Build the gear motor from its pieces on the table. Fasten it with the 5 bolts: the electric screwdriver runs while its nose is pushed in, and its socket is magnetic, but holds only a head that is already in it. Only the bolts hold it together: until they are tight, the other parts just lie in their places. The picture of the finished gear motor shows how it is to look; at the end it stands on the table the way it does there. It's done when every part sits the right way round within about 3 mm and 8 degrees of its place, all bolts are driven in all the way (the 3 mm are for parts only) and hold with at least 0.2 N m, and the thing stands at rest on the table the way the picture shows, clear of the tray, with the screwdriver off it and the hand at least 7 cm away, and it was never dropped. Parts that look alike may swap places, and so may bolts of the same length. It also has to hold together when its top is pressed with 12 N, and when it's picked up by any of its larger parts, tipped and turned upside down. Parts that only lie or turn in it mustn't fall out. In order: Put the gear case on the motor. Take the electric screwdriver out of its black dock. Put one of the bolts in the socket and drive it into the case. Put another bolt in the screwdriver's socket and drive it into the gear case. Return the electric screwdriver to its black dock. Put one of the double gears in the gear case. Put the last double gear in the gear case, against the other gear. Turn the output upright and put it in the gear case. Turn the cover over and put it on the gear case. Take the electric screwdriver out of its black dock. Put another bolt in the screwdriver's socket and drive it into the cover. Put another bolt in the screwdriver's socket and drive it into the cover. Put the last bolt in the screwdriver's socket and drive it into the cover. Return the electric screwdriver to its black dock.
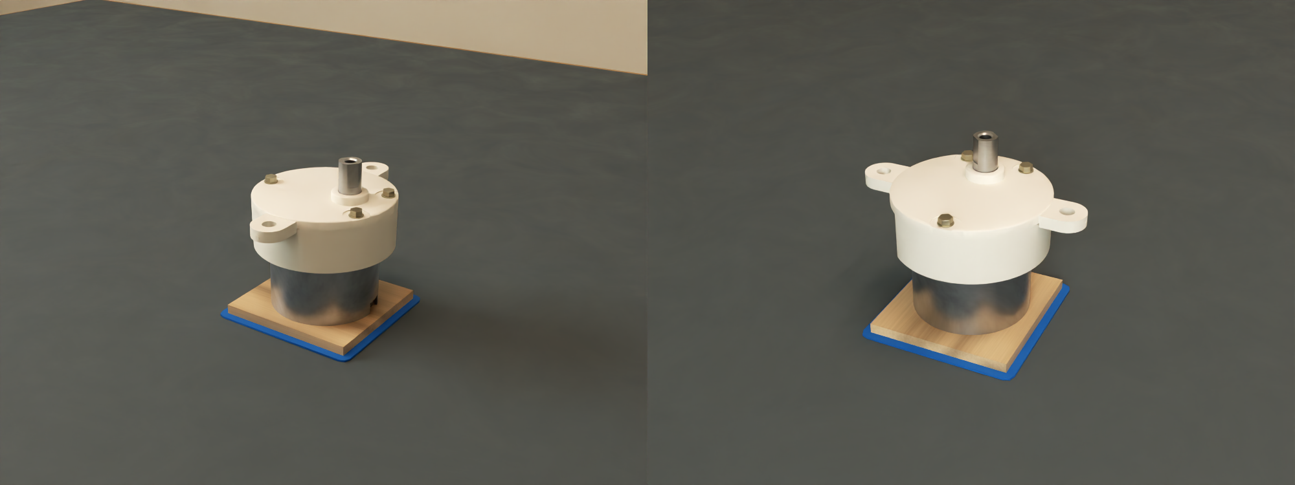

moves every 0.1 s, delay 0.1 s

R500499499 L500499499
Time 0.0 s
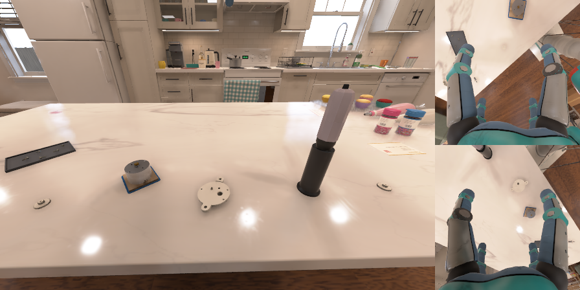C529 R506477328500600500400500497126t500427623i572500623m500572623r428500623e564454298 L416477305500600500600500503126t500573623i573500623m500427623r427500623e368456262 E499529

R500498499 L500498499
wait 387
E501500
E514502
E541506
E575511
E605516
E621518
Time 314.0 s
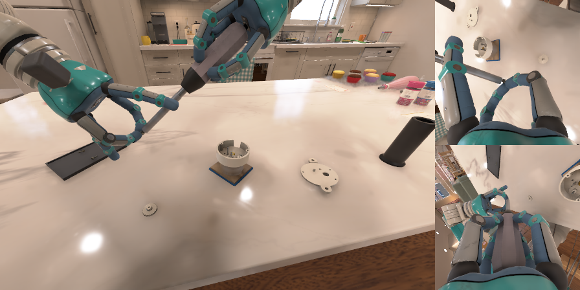C537 R497507319426563475551528419025t500482622i520500623m500520622r482500622e600484301 L469533310564577506496511401000t500505611i586500616m500495611r414500616e374476270 E495535

R500498498i458498465r540499465 L500498499
Ri458498464r540498465
R500498498i458498464r540498465
Ri458498465r540498465
R500497498i458498465r540498465
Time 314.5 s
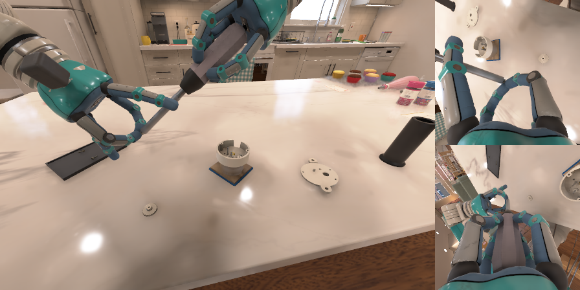C537 R497508319426563475551528419025t500482622i520500623m500520622r482500622e601484301 L469533310564577506496512401000t500505611i586500616m500495611r414500616e374476270 E495535

R500498498i458498464r540498465
Ri458498464r540498465 L500498499499499500500
Ri458498465r540498465 L500498499498498500500
Ri458498465r540498465 L500498499497496500500
R499498499i458498465r540498465 L500498499496495499500
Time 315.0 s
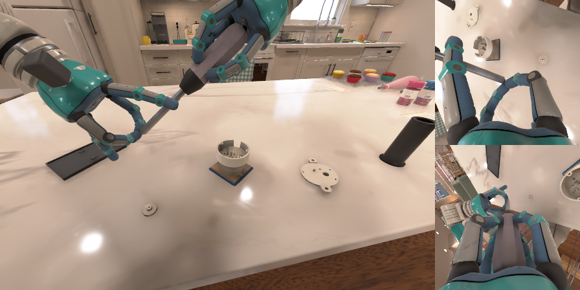C537 R497508319426563475551528419025t500482622i520500623m500520622r482500622e601484301 L469533310563577506499509400000t500505611i586500616m500495611r414500616e374476270 E495535

Ri458498464r540498465 L500498499496495499500
R500498500i458498464r540498465 L500498499496495500500
R500498500i458498465r540498465 L501498499496496500500
Ri458498465r540498465 L501497499497497500500
R499498499i458498465r540498465 L500497499499498500500
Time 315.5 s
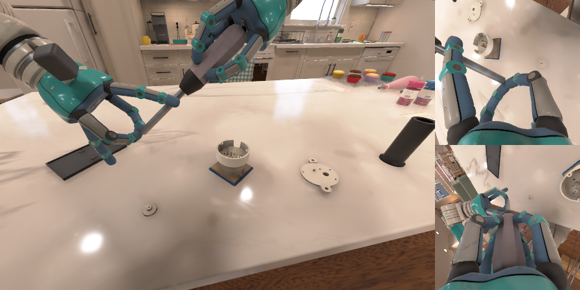C537 R496508319426563475551528419025t500482622i520500623m500520622r482500622e600484301 L469533310564577505507502400000t500505611i586500616m500495611r414500616e374476270 E495535

Ri458498465r540498465
Ri458498465r540498465
Ri458498465r540498465 Lt500497498
Ri458498465r540498465
Ri458498465r540498465
Ri458498465r540498465
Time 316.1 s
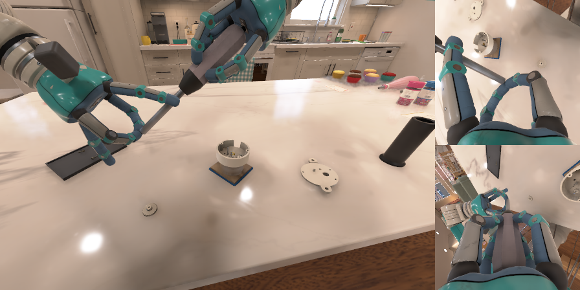C537 R496508319426563475551528419025t500482622i520500623m500520622r482500622e600484301 L469533310563577506508501400000t500505611i586500616m500495611r414500616e374476270 E495535

Ri458498465r540498465
Ri458498465r540498465
Ri458498465r540498465
Ri458498465r540498465
Ri458498465r540498465
Ri458498465r540498465
Ri458498465r540498465 Lm500506495
Ri458498465r540498465
Ri458498465r540498465
Ri458498465r540498465
Ri458498465r540498465
Ri458498465r540498465
Ri458498465r540498465
Ri458498465r540498465
Ri458498465r540498465
Ri458498465r540498465
Ri458498465r540498465
Ri458498465r540498465
Ri458498465r540498465
Ri458498465r540498465
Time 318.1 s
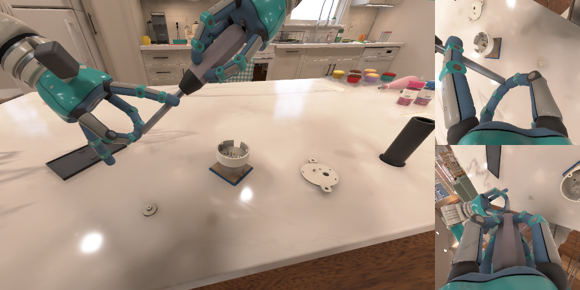C537 R496508319426563475551528419025t500482622i520500623m500520622r482500622e600484301 L469533310563577506508501400000t500505611i586500616m500495611r414500616e374476270 E495535

Ri458498465r540498465
Ri458498465r540498465
Ri458498465r540498465
Ri458498465r540498465
Ri458498465r540498465
Ri458498465r540498465
Ri458498465r540498465
Ri458498465r540498465
Ri458498465r540498465
Ri458498465r540498465
Ri458498465r540498465
Ri458498465r540498465
Ri458498465r540498465
Ri458498465r540498465 L501499499t500498499m500503497
Ri458498465r540498465 Lt500499500m500501500
Ri458498465r540498465 Lt500501500m500499500
Ri458498465r540498465 Lt500503500m500497500
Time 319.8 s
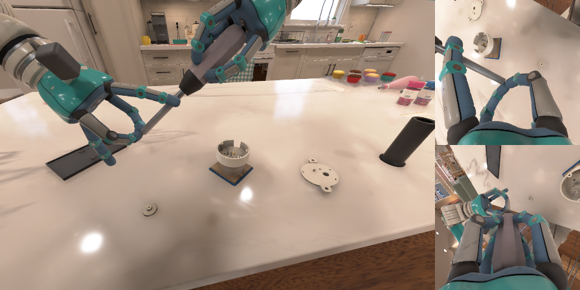C537 R496508319426563475551528419025t500482622i520500623m500520622r482500622e600484301 L469533310563577506508501400000t500506611i586500616m500495612r414500616e374476270 E495535

Ri458498465r540498465 Lt500504500m500496500
Ri458498465r540498465 Lt500505500i502500498m500495500r498500498
Ri458498465r540498465 Li506500496m500496500r494500496
Ri458498465r540498465 Li507500495r493500495
Ri458498465r540498465 Li507500495r493500495
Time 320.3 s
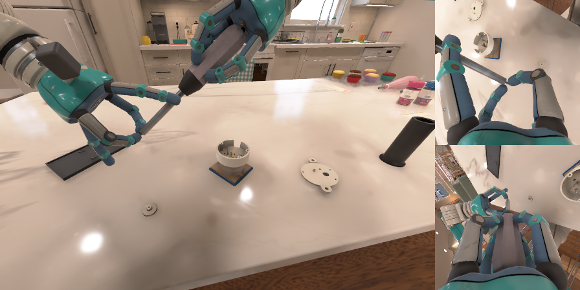C537 R496508319426563475551528419025t500482622i520500623m500520622r482500622e600484301 L469533310563577506508501400008t500511611i591500613m500489611r409500613e374476270 E495535

Ri458498465r540498465 Lr495500496
Ri458498464r540498464 L497496499i503500497m500499500
Ri458498464r540498464 L492490498
Ri458498465r540498465 L487481497499499500500t500502500i501500499m500497500r499500499
Ri458498465r540498465 L481473497497496501500i502500498r499500499
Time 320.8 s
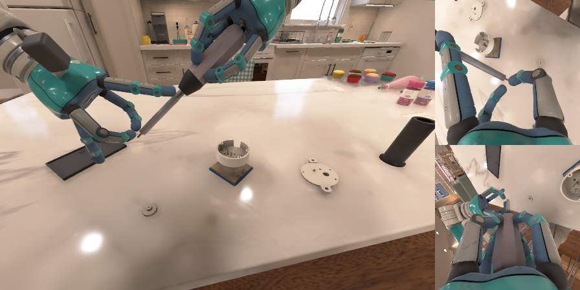C537 R496508319426563475551528419025t500482622i520500623m500520622r482500622e600484301 L467530309563577506508501400009t500511611i594500611m500488611r405500609e373475269 E495535

Ri458498465r540498465 L482475495493491503500t500504500i502500498m500497500
Ri458498464r540498464 L490485493486483506500i503500497
R501497499501500499500i458498464r540498464 L500495492482476508500t500503500m500497500
R502495500503499496500i458498465r540498465 L505501492482474508500
R502493500505498492500i458498465r540498465 L507503491482473508500t500502500m500497500e512488514
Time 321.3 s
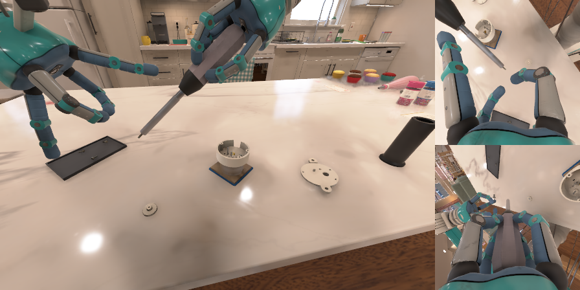C537 R497508319428565476553528420025t500482622i520500623m500520622r482500622e600483302 L462524306553585505541480411019t500516611i593500611m500484611r404500608e371465268 E495535

R503491500507497489500i458498465r540498465 L507503491483472509500
R504490500508496488500i458498464r540498464 L507503491484471509500t500503500m500497500
R505489500509495487500i458498464r540498464 L507503491486471509500t500502500
R504489500509495486500i458498465r540498465 L506503492487471509500t500503500m500497500
R504489500509495486500i458498465r540498465 L506503492488470509500m500498500
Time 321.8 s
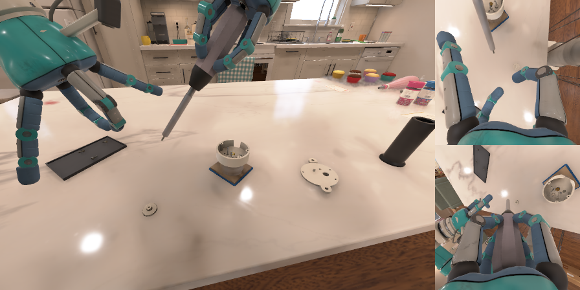C537 R499504320447583482565526428025t500482622i520500623m500520622r482500622e595470305 L465526302535593504583470453025t500520611i593500611m500481611r404500608e379460276 E495535

R504490500508494486500i458498464r540498464 L507504492489469509500t500502500m500498500
R504490499508494485500i458498464r540498464 L507503492490469509500m500498500e520494515
R503490500508494485500i458498465r540498465 L507503491491469509500t500502500m500497500
R504489500508494485500i458498465r540498465 L507503491492468509500m500498500
R505490500507494485500i458498464r540498464 L507504492494468510500t500503500m500497500
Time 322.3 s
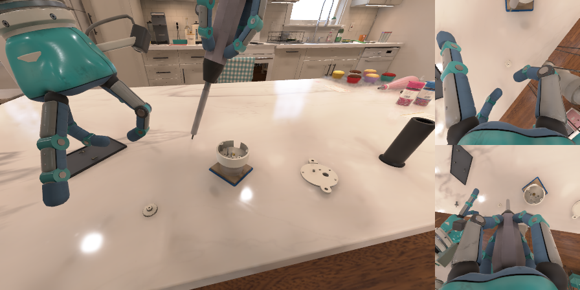C537 R501501320471595490577518439025t500482622i520500623m500520622r482500622e587460307 L468529298519598502598481506031t500522611i593500611m500478611r404500608e387459282 E495535

R504490500506494486500i458498464r540498464 L507504493495468510500m500498500
R504493499506494486500i458498465r540498465 L507509493496470509500t500503500m500498500e524500513
R504496499506494487500i458498465r540498465 L507519493497472508500
R503502499504496490500i458498465r540498465 L505527494499478507500t500501500m500499500
R502510499502498494500i458498464r540498464 L503531496500487504500
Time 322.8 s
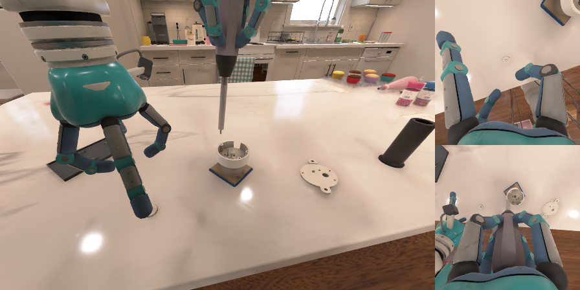C537 R504499321496600500586503449025t500482622i520500623m500520622r482500622e578451307 L471537295502600500582498558037t500526611i593500611m500475611r404500608e400460289 E495535

R501514499501499497500i458498464r540498464 L501529498500495502500
R500510499i458498465r540498465 L500524499
R500505499i458498465r540498465 L500516499
R500502499i458498465r540498465 L500507499
R499502499i458498464r540498464
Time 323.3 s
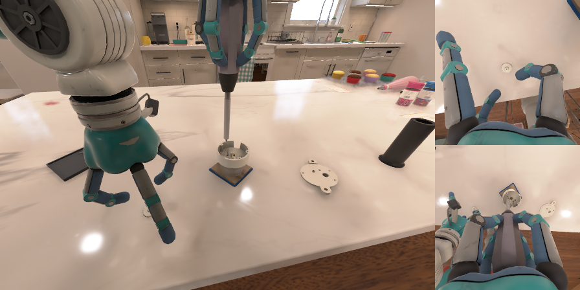C537 R505505321500600501586500450025t500482622i520500623m500520622r482500622e576453308 L471550295499600500577501564038t500526611i593500611m500475611r404500608e404469291 E495535

R499502499i458498464r540498464
R500501499i458498465r540498465
Ri458498465r540498465
Ri458498464r540498464
Ri458498464r540498464
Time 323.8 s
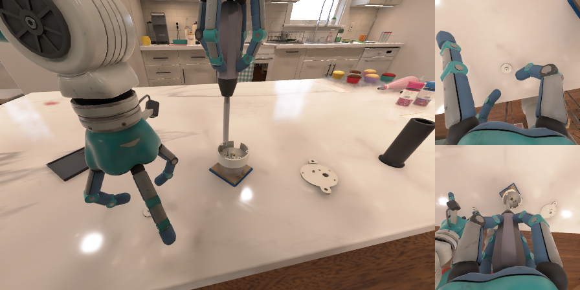C537 R504507321500600501586500450025t500482622i520500623m500520622r482500622e576454308 L471550295499600500577501564038t500526611i593500611m500475611r404500608e404470291 E495535

Ri458498465r540498465
Ri458498465r540498465
Ri458498464r540498464
Ri458498464r540498464
Ri458498465r540498465
Ri458498465r540498465
Ri458498464r540498464
Ri458498464r540498464
Ri458498464r540498464
Ri458498465r540498465
Ri458498465r540498465
Ri458498464r540498464
Ri458498464r540498464
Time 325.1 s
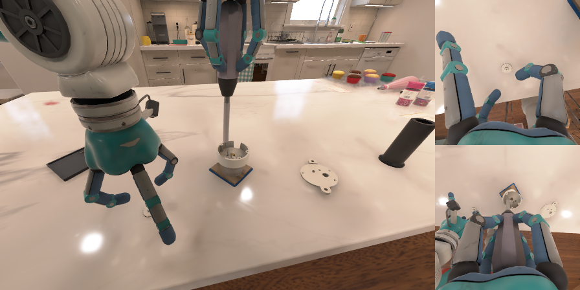C537 R504507321500600501586500450025t500482622i520500623m500520622r482500622e576454308 L471550295499600500577501564038t500526611i593500611m500475611r404500608e404469291 E495535

Ri458498464r540498464
Ri458498465r540498465
Ri458498465r540498465
Ri458498464r540498464
Ri458498464r540498464
Ri458498464r540498464
Ri458498465r540498465
Rt500530479i458498465r540498465
Ri458498464r540498464
Ri458498464r540498464
Ri458498464r540498464
Ri458498464r540498464
Ri458498464r540498464
Ri458498464r540498464
Ri458498464r540498464
Ri458498464r540498464
Ri458498464r540498464
